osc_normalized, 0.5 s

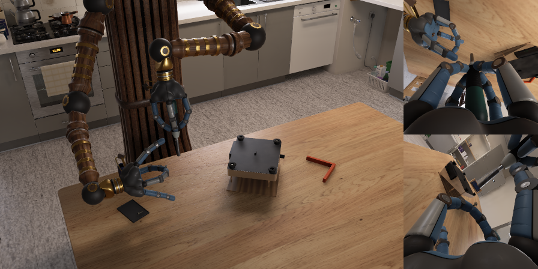R 663 -211 939, 0 100 1, 98 0 22, 0, tips 0 -7 163, 115 0 177, 0 9 164, -124 0 174. L 627 -158 1097, 19 0 -98, -93 33 -18, 23, tips 0 22 177, 15 -4 177, -7 -21 177, -29 7 178. Base. Camera 1850 -609 1832, -78 36 -51, 44 90 -4

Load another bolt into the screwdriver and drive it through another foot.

[0.001, 0.095, 0.008, 0.185, 0.309, 0.007, 1.00, 0.000, 0.000, 0.000, 0.000, 0.000, 0.000, 0.000, 0.000, 0.000, 0.000, 0.000, 0.000, 0.066, -0.150, -0.051, 0.001, 0.000, -0.005, 0.91, 0.000, 0.000, 0.000, 0.000, 0.000, 0.000, 0.000, 0.000, 0.000, 0.000, 0.000, 0.000, 0.000, 0.000, 0.000]
